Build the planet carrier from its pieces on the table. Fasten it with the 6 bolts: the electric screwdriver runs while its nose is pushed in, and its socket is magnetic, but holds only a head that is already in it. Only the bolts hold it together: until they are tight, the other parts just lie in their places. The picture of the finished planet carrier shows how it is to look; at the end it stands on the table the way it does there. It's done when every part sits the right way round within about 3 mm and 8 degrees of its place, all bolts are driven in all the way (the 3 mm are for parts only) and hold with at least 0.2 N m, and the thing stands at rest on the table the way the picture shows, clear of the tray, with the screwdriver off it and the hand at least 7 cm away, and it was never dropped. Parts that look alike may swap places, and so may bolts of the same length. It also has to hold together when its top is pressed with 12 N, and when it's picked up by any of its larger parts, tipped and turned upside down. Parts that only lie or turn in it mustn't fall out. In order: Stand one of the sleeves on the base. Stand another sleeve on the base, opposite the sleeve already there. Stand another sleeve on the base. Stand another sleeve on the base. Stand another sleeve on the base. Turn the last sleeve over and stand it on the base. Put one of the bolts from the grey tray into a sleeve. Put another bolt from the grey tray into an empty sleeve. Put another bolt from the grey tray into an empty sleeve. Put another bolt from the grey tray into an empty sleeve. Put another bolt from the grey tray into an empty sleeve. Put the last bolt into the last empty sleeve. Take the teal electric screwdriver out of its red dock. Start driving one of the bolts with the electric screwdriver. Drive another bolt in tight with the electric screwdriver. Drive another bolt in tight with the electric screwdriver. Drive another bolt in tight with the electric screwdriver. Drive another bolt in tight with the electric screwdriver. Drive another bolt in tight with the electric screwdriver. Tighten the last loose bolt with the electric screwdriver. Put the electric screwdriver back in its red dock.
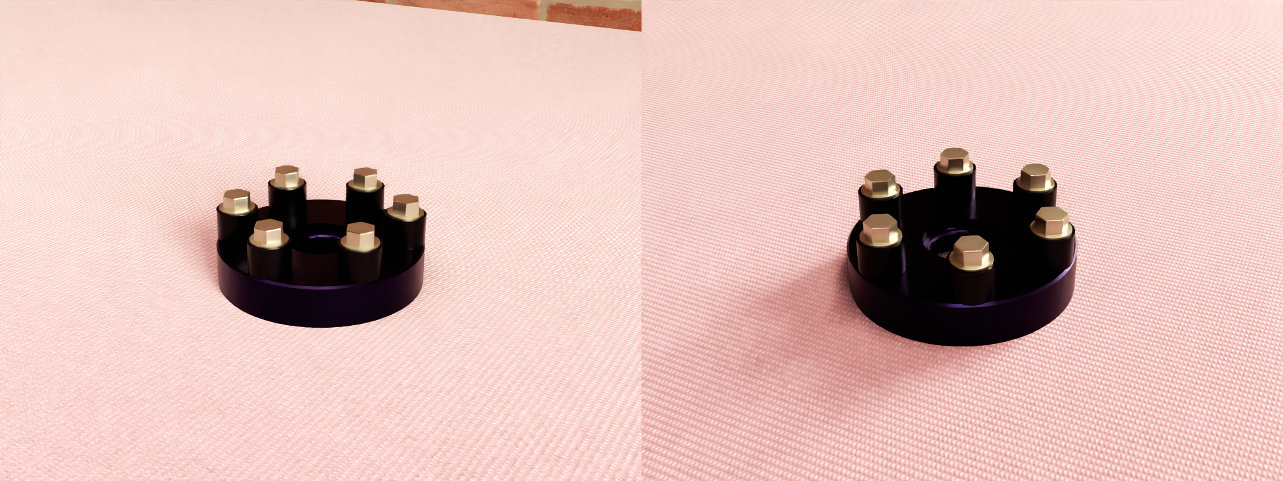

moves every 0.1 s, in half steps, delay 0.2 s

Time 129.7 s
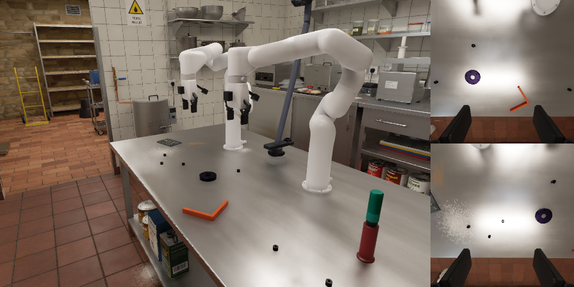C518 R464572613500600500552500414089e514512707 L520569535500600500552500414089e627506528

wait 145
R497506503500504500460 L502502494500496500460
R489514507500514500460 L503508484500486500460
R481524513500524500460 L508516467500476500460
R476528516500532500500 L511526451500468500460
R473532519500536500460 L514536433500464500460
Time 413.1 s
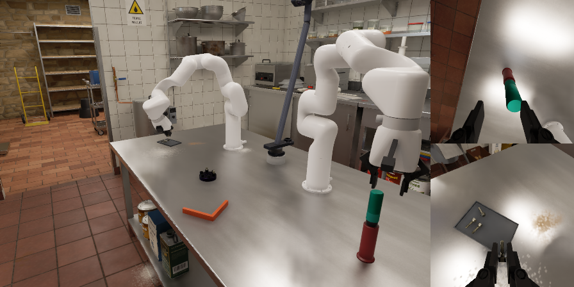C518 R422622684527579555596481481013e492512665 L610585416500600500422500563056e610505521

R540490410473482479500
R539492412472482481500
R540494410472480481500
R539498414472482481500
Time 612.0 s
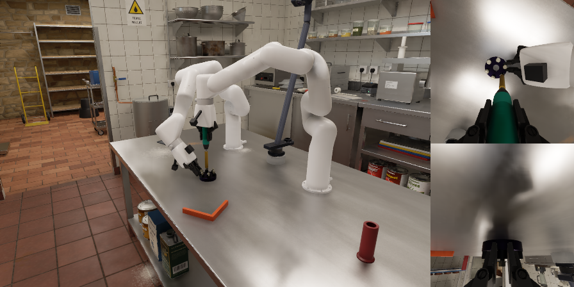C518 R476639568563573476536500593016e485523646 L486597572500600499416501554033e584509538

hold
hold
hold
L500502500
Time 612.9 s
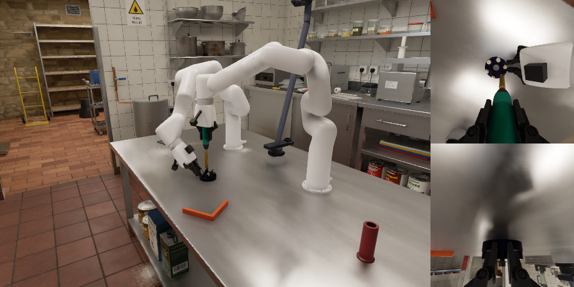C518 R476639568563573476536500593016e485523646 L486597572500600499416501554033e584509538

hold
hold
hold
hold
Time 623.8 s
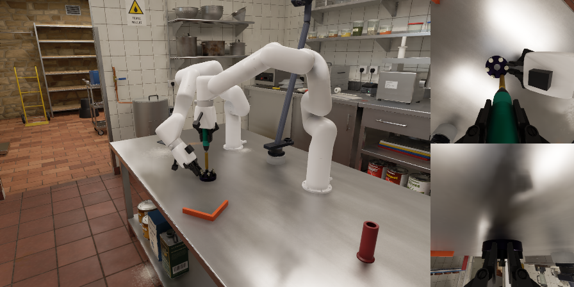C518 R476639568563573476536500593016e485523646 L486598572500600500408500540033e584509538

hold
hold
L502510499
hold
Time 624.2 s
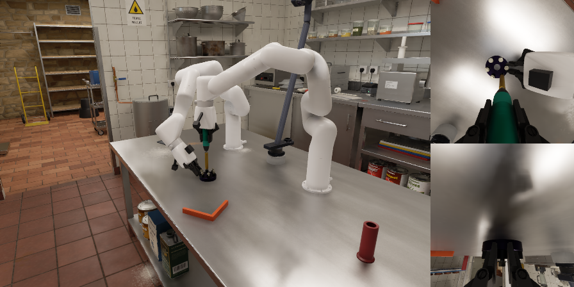C518 R476639568563573476536500593016e485523646 L486598572500600501408499540033e584509538

hold
L502510499
hold
L502512499
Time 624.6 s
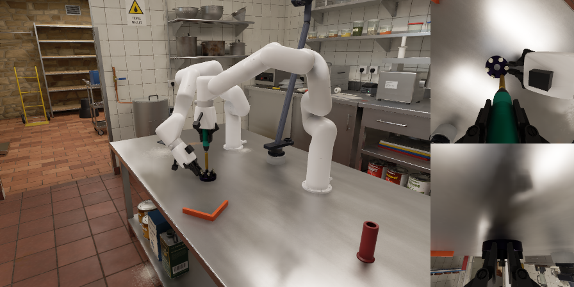C518 R476639568563573476536500593016e485523646 L486599572500600501408500540033e584509538

hold
hold
L502510499
hold
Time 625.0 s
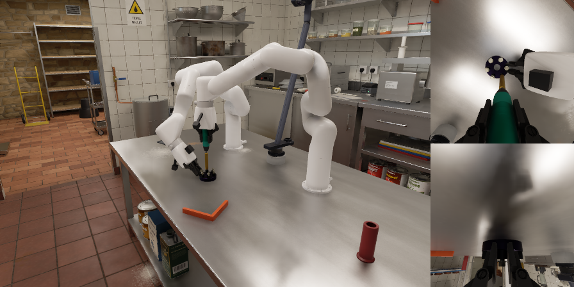C518 R476639568563573476536500593016e485523646 L486599572500600501408500540033e584509538

L502510499
L502510499
hold
L502510499
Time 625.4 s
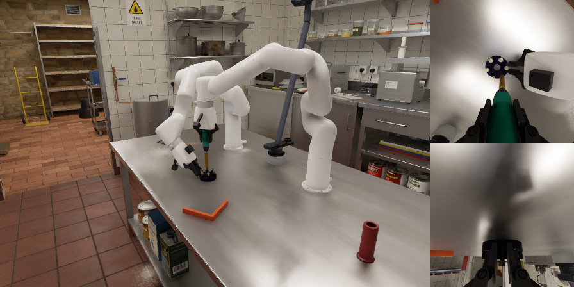C518 R476639568563573476536500593016e485523646 L486599572500600501408500540033e584509538

L502510499
L502510501
L504510501
L504510499
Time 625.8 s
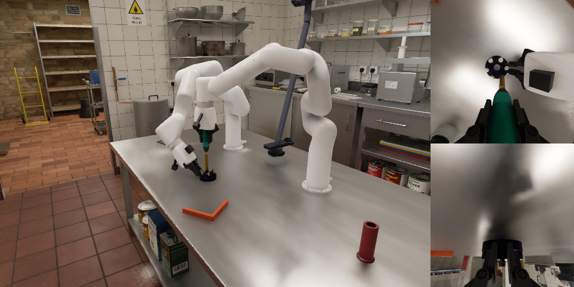C518 R476639568563573476536500593016e485523646 L486600571500600501408500540033e584509538

L502510499
hold
hold
L502510499
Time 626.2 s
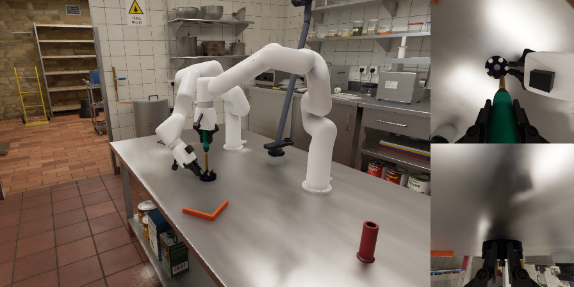C518 R476639568563573476536500593016e485523646 L486600572500600500408500540033e584509538

hold
L504510499
hold
hold
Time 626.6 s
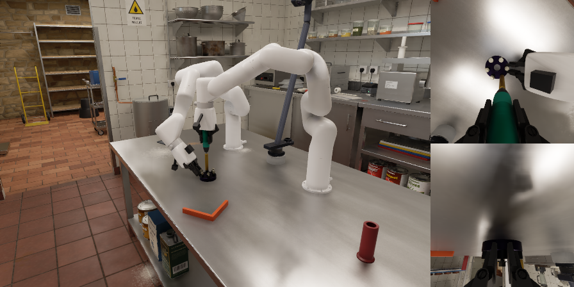C518 R476639568563573476536500593016e485523646 L486600572500600500408500539033e583509538

L502512499
hold
hold
hold
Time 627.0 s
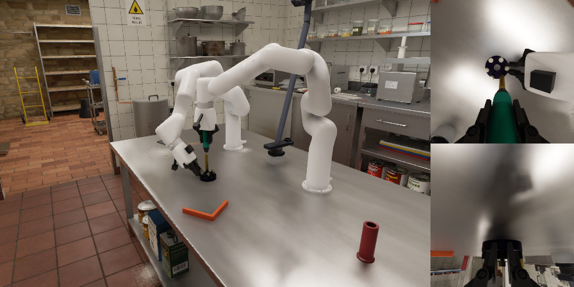C518 R476639568563573476536500593016e485523646 L486600572500600500408500540033e584509538

hold
hold
hold
hold
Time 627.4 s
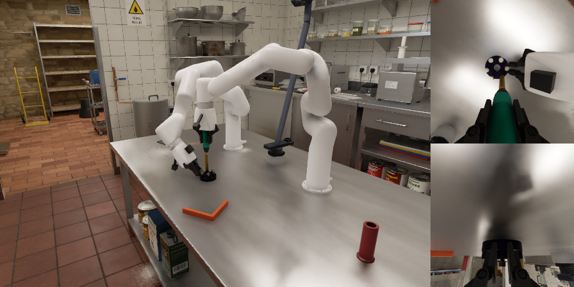C518 R476639568563573476536500593016e485523646 L486600572500600500408500540033e583509538

hold
hold
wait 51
L502502501
L499492504
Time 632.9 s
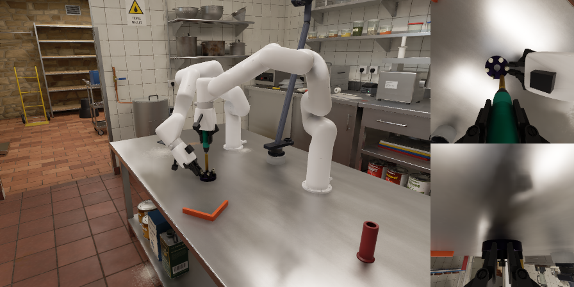C518 R476639568563573476536500593016e485523646 L486600572500600500408500540033e583509538

L497480503
L498470501
L506462500500504500500
L518470495500508500500
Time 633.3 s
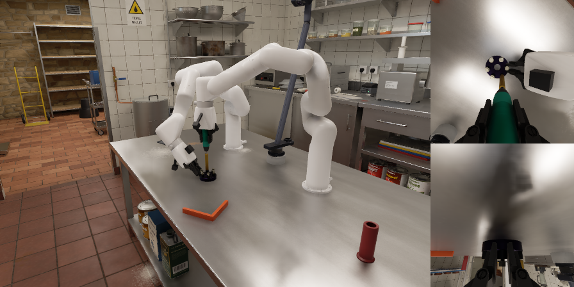C518 R476639568563573476536500593016e485523646 L486597572500600500408500540033e584509538

L531484493500512500500
L538486491500516500500
L535490496500516500500
L525494495500512500500
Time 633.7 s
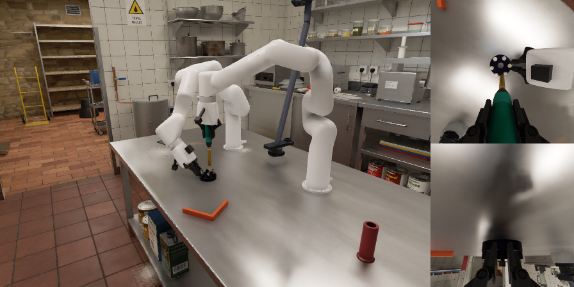C518 R476639568563573476536500593016e485523646 L492593571500600500412500548033e591506538

L514496494500506500500
hold
hold
hold
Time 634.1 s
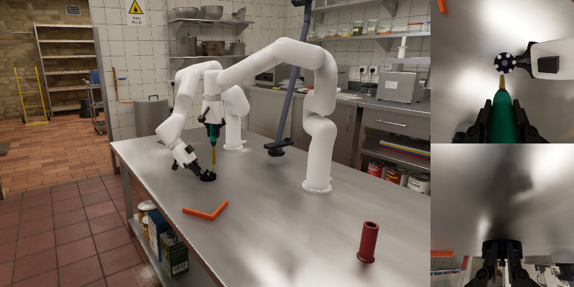C518 R476639568563573476536500593016e485523646 L495592570500600500415500553033e594506538

hold
hold
hold
hold
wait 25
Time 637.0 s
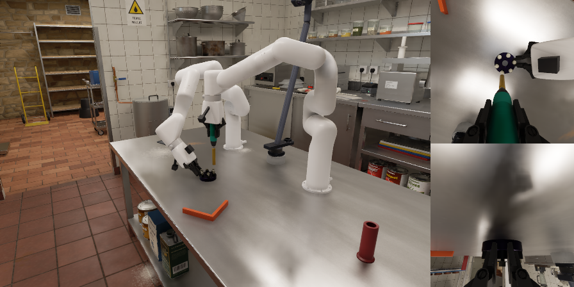C518 R476639568563573476536500593016e485523646 L495592570500600500415500553033e595506538

hold
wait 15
L498502499500504500500
L497506497500512500500
L495512494500520500500
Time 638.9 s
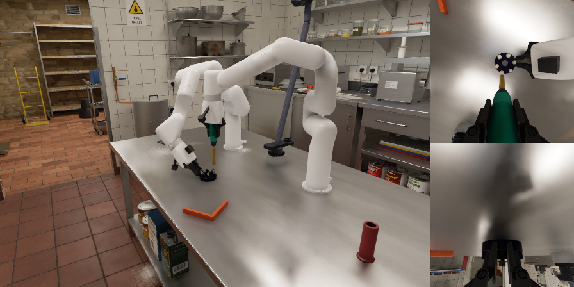C518 R476639568563573476536500593016e485523646 L495592570500600500415500553033e595506538

L496512493500522500500
L497512495500518500500
L499506498
L501504498
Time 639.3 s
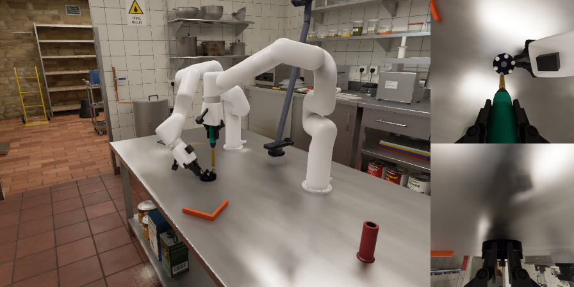C518 R476639568563573476536500593016e485523646 L495594569500600500422500563033e593506538

hold
hold
hold
hold
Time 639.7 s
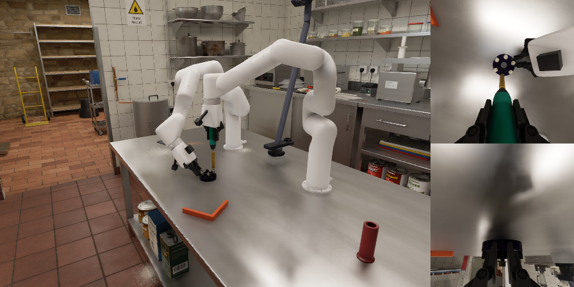C518 R476639568563573476536500593016e485523646 L495596569500600500425500566033e593506538

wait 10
L502500501
hold
hold
L499496502
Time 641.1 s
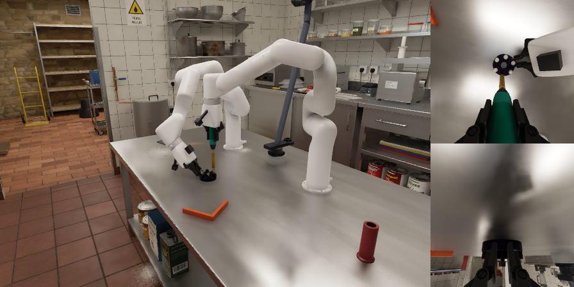C518 R476639568563573476536500593016e485523646 L495596569500600500424500566033e593506538

hold
hold
hold
hold
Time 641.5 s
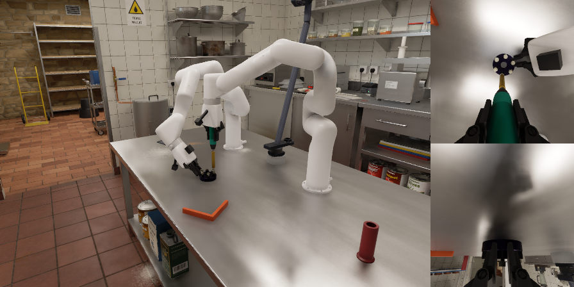C518 R476639568563573476536500593016e485523646 L495596569500600500424500566033e593506538

hold
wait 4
L500502500
hold
L500504500
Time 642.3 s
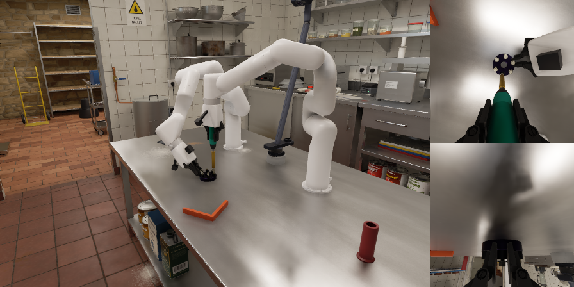C518 R476639568563573476536500593016e485523646 L495596569500600500424500566033e593506538

L500502500
L500504500
L500506500
hold
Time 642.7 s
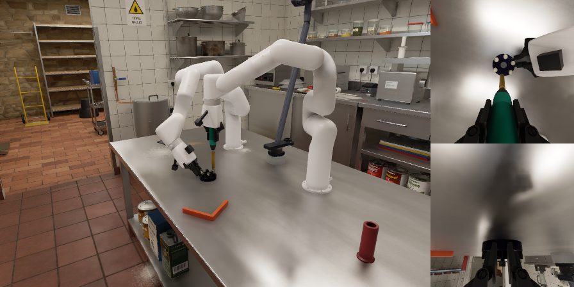C518 R476639568563573476536500593016e485523646 L495596569500600500424500566033e593506538

hold
L504504499
hold
hold
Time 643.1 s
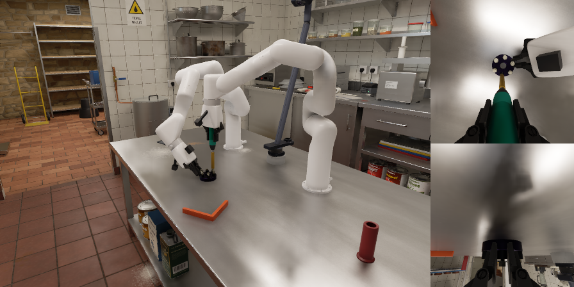C518 R476639568563573476536500593016e485523646 L494597569499600500424499566033e593506538

hold
hold
hold
hold
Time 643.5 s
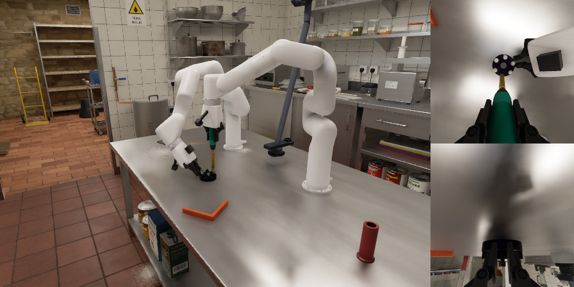C518 R476639568563573476536500593016e485523646 L494596569499600500424500566033e593506538

hold
hold
hold
hold
hold
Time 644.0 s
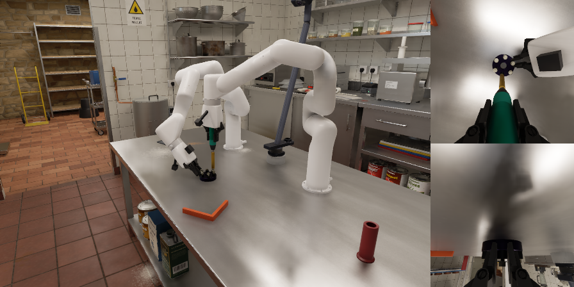C518 R476639568563573476536500593016e485523646 L494596569499600500424500566033e593506538

hold
hold
hold
hold
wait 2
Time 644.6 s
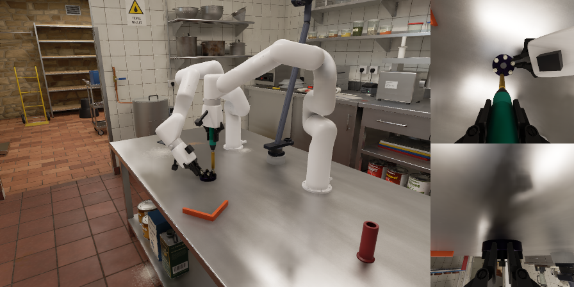C518 R476639568563573476536500593016e485523646 L494596569499600500424500566033e593506538

L502500501
L502490501
L501480502
L500474506
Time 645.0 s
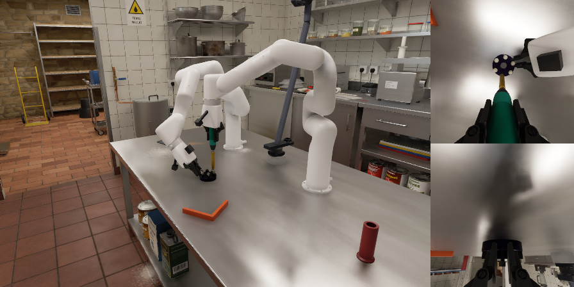C518 R476639568563573476536500593016e485523646 L495596569500600500424500566033e593506538

L502478507500502500500
L505490506
hold
hold
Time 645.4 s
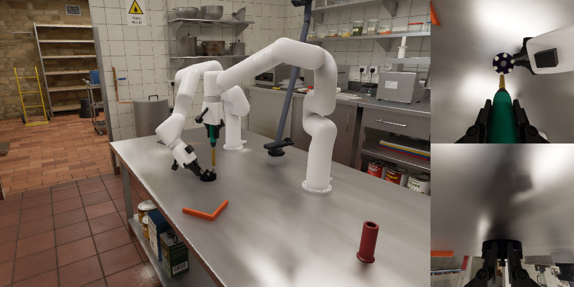C518 R476639568563573476536500593016e485523646 L495593570500600500425500566033e594506538

hold
hold
hold
hold
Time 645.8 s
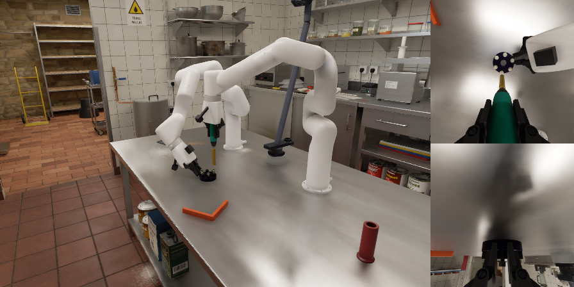C518 R476639568563573476536500593016e485523646 L495592570500600500425500566033e594506538

hold
hold
hold
hold
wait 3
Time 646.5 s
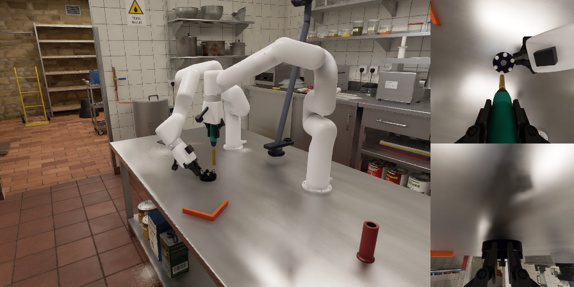C518 R476639568563573476536500593016e485523646 L495592570500600500425500566033e594506538

hold
hold
hold
hold
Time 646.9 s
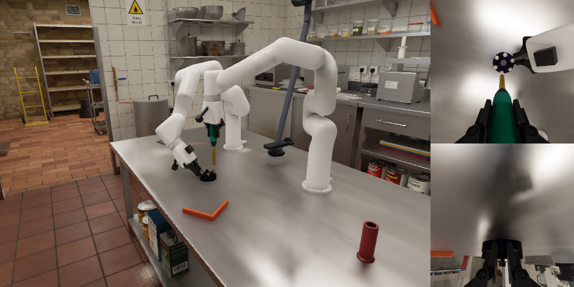C518 R476639568563573476536500593016e485523646 L495592570500600500425500566033e594506538

hold
hold
hold
hold
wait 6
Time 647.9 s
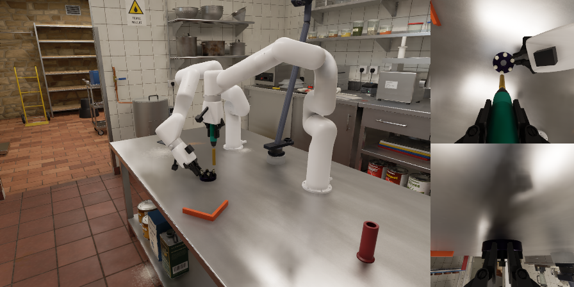C518 R476639568563573476536500593016e485523646 L495592570500600500425500566033e594506538

hold
hold
hold
hold
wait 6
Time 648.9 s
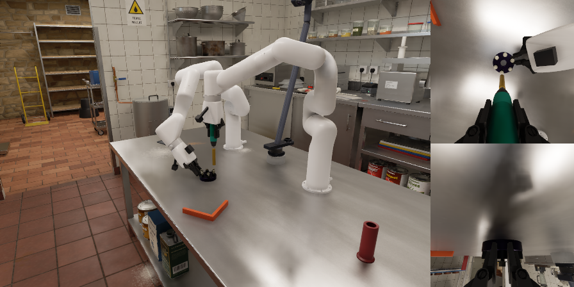C518 R476639568563573476536500593016e485523646 L495592570500600500425500566033e594506538

hold
hold
hold
hold
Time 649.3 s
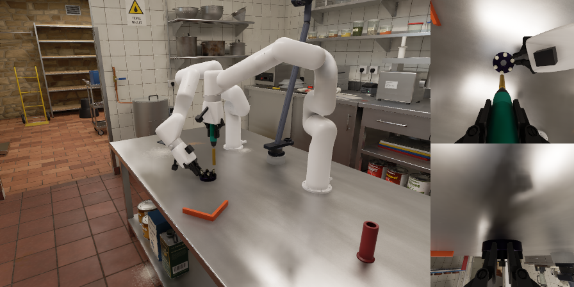C518 R476639568563573476536500593016e485523646 L495592570500600500425500566033e594506538

hold
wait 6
L499502498500498500500
L497506495500496500500
L496510493500494500500
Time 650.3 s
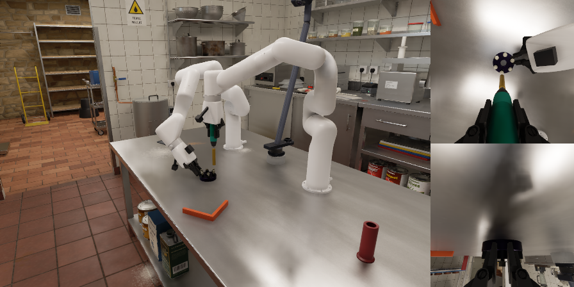C518 R476639568563573476536500593016e485523646 L495592570500600500425500566033e594506538

L496510493500492500500
L497510495
L499508498
hold
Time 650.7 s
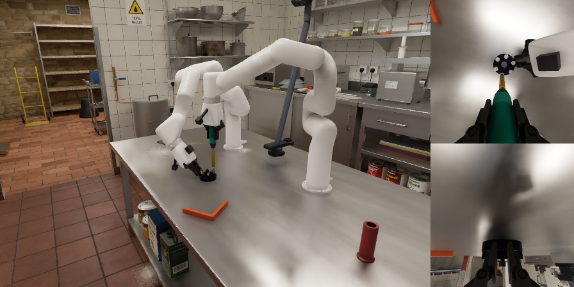C518 R476639568563573476536500593016e485523646 L495595569500600500422500562033e594506538

L502500501
hold
hold
hold
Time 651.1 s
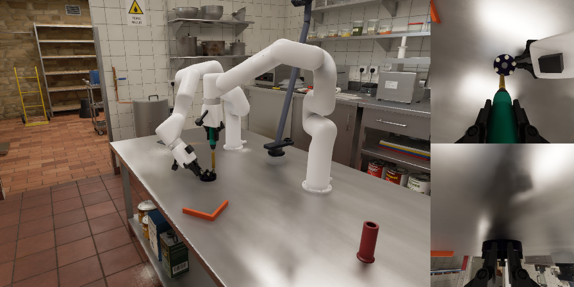C518 R476639568563573476536500593016e485523646 L495596568500600500422500562033e593506538

hold
hold
hold
hold
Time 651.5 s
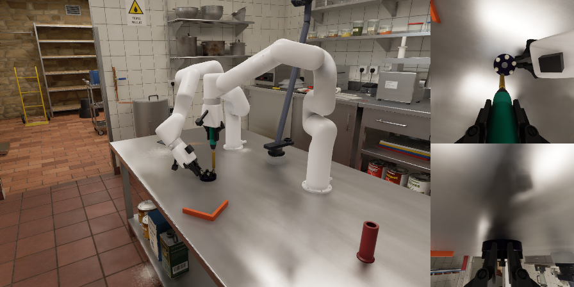C518 R476639568563573476536500593016e485523646 L495596569500600500422500562033e593506538

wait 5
L500500500
L500502500
L500504500
L500504500
L500504500
L500504500
hold
